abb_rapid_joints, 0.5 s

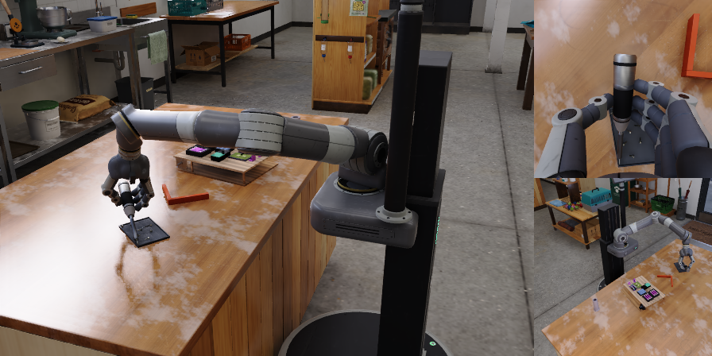R joints -68 69 -80 86 39 73 106, 706 202 75, 31 -22 -93, -72 -69 -8, 28, tips 0 -26 176, 30 25 177, 0 24 178, -30 24 177. Torso joints 608. Base. Camera -206 1396 751, 34 -86 -39, -93 -36 -2
MoveAbsJ [-68.1,68.8,-80.3,85.7,38.8,73.0,105.6], vmax, fine, tool0;
g_MoveTo 27.6;
Set_thumb [0.0,-26.5,175.7];
Set_index [30.3,24.5,177.3];
Set_middle [0.0,24.4,178.2];
Set_ring [-30.3,24.3,177.4];
Set_torso [607.8];
Set_base [0.0,0.0,0.0];

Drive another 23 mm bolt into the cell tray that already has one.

MoveAbsJ [-74.5,68.9,-84.8,90.6,37.3,70.1,107.4], vmax, fine, tool0;
g_MoveTo 12.6;
Set_thumb [0.0,-0.8,164.9];
Set_index [30.3,10.2,173.0];
Set_middle [0.0,11.1,173.9];
Set_ring [-30.3,8.4,171.5];
